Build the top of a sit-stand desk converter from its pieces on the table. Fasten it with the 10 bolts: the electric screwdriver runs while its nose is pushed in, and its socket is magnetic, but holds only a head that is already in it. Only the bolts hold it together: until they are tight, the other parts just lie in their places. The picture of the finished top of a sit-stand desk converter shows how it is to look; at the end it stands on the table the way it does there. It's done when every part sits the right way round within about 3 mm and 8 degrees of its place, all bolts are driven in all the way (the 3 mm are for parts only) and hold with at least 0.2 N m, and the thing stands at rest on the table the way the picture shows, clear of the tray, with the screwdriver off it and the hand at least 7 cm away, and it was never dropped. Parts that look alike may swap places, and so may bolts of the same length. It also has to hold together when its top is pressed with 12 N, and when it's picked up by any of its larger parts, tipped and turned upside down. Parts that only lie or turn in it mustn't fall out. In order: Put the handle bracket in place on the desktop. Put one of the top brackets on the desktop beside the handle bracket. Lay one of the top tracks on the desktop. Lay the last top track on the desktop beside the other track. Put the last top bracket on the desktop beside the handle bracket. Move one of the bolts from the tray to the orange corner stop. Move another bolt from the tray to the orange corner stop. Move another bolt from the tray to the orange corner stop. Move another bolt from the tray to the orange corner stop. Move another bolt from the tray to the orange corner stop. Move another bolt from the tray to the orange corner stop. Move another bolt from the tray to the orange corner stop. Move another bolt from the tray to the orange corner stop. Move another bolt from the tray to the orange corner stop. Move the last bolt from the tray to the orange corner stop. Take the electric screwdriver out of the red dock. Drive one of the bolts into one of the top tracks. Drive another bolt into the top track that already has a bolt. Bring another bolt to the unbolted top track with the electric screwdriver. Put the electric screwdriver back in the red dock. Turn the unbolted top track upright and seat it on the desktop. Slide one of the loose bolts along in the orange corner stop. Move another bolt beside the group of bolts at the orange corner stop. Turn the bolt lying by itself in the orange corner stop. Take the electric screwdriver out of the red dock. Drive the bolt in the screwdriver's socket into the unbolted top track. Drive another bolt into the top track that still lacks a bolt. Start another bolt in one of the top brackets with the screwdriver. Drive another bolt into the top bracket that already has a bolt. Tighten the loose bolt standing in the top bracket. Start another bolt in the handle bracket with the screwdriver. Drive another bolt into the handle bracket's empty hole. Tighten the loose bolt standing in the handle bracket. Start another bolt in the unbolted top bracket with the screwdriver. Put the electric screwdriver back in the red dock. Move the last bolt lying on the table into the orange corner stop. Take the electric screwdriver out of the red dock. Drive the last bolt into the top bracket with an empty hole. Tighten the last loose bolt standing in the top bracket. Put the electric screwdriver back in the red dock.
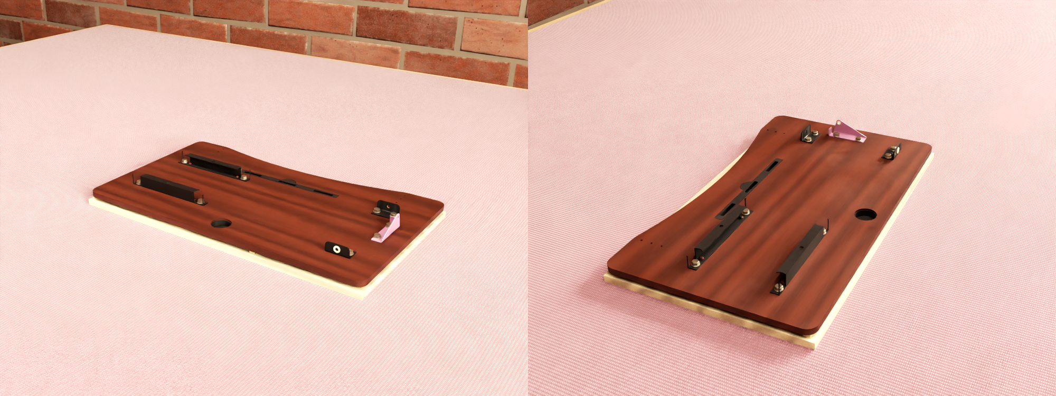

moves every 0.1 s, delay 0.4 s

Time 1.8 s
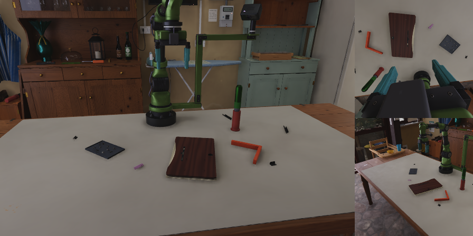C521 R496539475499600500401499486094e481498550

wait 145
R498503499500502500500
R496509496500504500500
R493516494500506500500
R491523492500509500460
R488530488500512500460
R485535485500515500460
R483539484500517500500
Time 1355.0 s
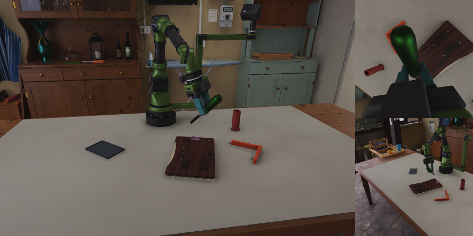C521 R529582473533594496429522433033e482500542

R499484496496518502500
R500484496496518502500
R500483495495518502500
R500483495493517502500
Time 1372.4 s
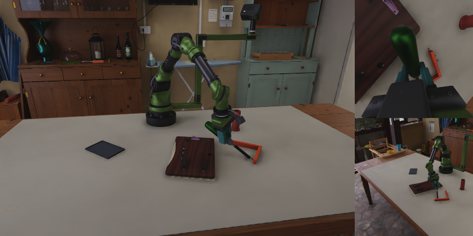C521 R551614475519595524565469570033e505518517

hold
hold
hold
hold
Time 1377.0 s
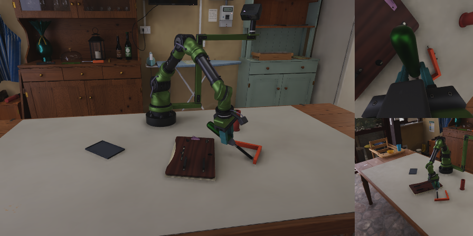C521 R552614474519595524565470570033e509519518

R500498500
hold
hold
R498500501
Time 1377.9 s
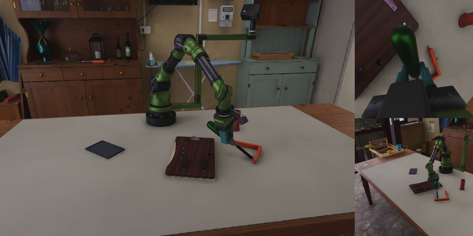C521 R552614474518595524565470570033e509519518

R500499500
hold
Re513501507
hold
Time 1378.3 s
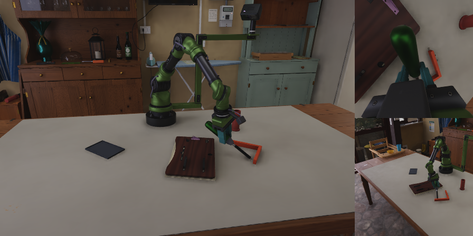C521 R551614475518595524565470570033e508518519

hold
hold
hold
hold
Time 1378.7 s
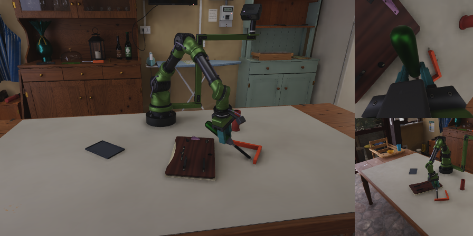C521 R551614475518595524565470570033e510519520

hold
hold
hold
hold
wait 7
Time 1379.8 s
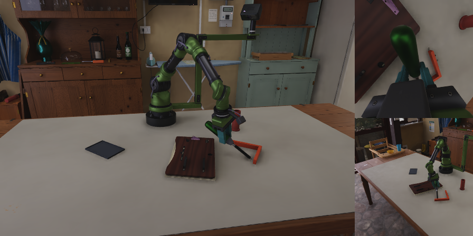C521 R551614475518595524565470570033e511519520

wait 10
R499498500
R498494501
R497489502
R496484504501498503500
R493481506503495506500
R490479508504492508500
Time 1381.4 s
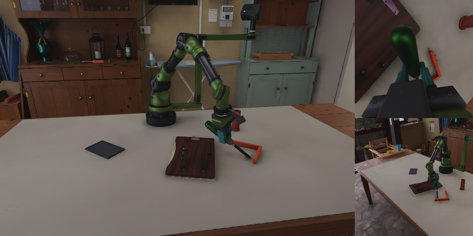C521 R550614475518595524565470570033e511519520

R487479510504490510500
R485479511504489512500
R483480512505488514500
R483482511505488514500
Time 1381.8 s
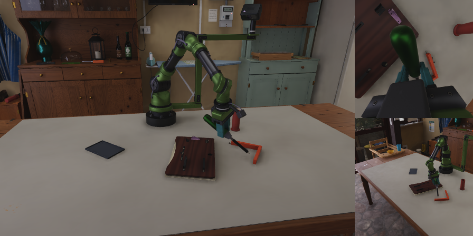C521 R548607477511595528563472572033e510517523

R484483511504489514500
R483484511504489515500
R483486511503488515500
R483488511503489515500
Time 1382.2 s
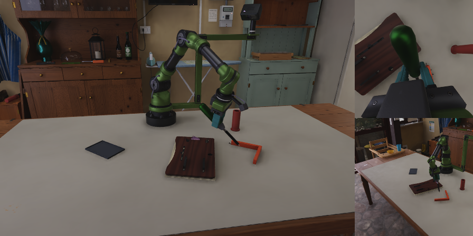C521 R541598482488593534555477581033e511516525

R483488511502489515500
R482490510502489515500
R482491510502489516500
R483493510501490516500
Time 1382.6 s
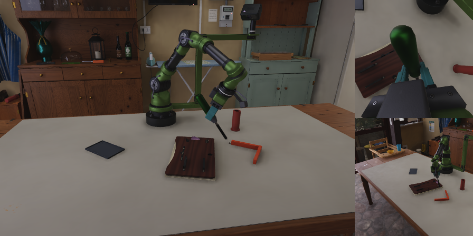C521 R534591487463586534544484588033e514516527

R483495510500490516500
R483497510500490516500
R484498510499491515500
R486500508499492513500
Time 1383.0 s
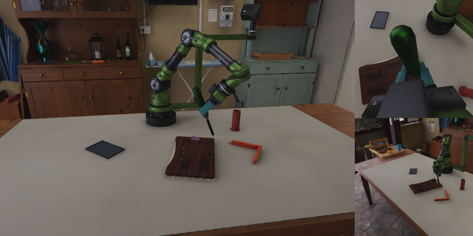C521 R526587492439574529532490594033e517515531

R489502505499494511500
R493505503499496508500
R497506502500497504500
R499504502500499502500
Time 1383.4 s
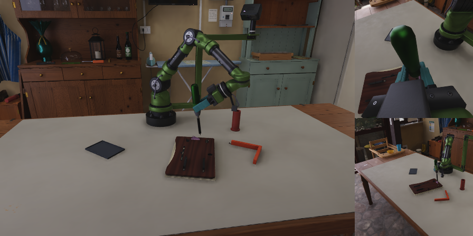C521 R519586496420558518520497598033e519515536

R500501501
R500499500500500500500
hold
hold
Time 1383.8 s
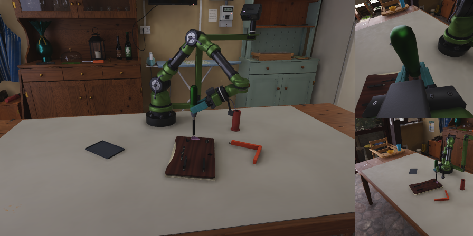C521 R516588497414550513514499599033e522516537

hold
hold
hold
hold
hold
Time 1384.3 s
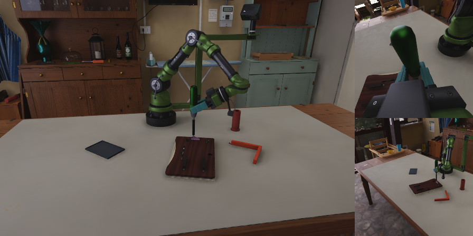C521 R516588497414549513514499599033e522516537

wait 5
R501502498
R503505496
R502506496
R501506498
R501506499
R500505500
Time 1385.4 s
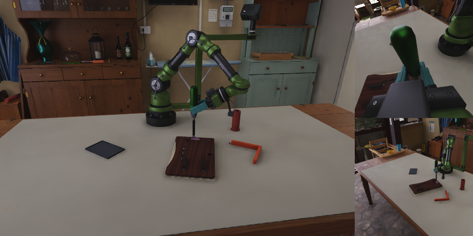C521 R517589497414549513515500599033e522516537

R500503500
hold
hold
hold
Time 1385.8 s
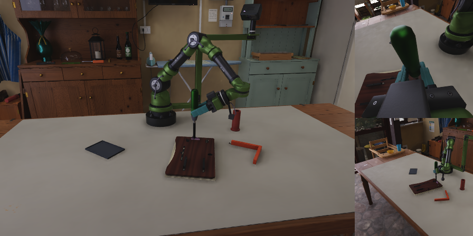C521 R517592496414549513514499599033e524518535

hold
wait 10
R500498500
R500496501
R499496502
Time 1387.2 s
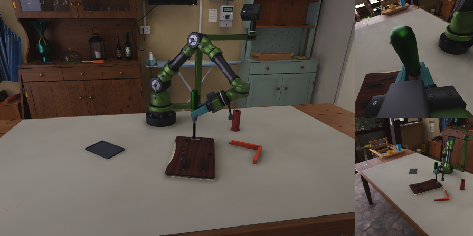C521 R517592496414549513514499599033e524518535

R497498503
R497500503
R497500504
hold
R500500501
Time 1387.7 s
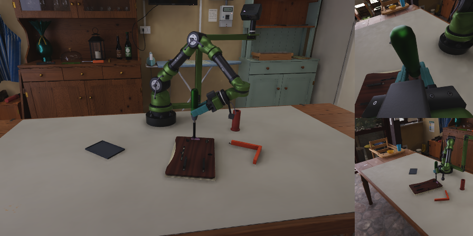C521 R517591496414550513514499599033e523518536

hold
hold
Re504501505
hold
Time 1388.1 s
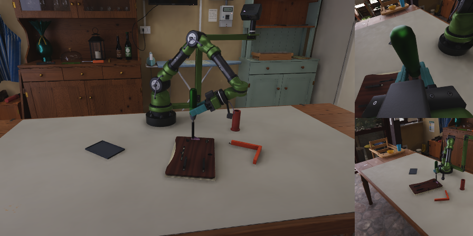C521 R516591498414550513514500599033e522517536

hold
hold
hold
hold
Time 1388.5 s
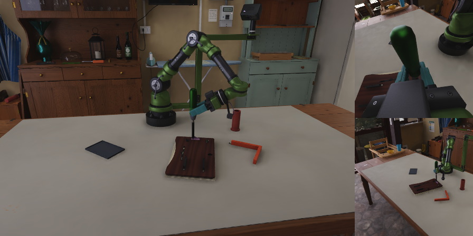C521 R516592498414550513514499599033e523517537

hold
R500500500
R499501500
R499502500
R500502500
R501501500
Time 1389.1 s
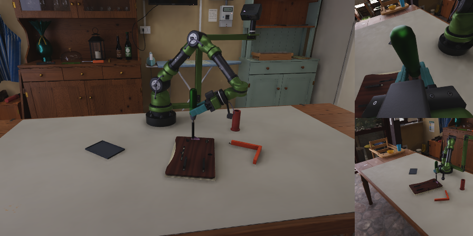C521 R516591498414549513514500599033e524517537

hold
hold
hold
hold
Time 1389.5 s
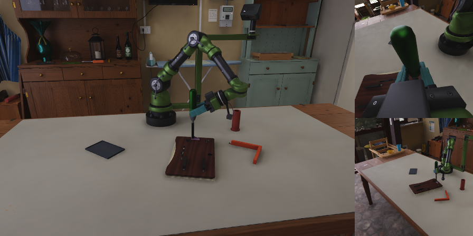C521 R516592498414549513514499599033e524517537

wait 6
R500501500
R500503500
R500505500
R500506500
R500506500
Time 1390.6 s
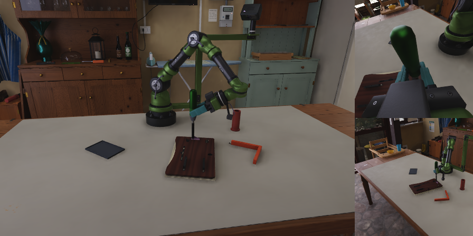C521 R516593498414549513514499599033e524517537

R499506500
hold
hold
R501500500
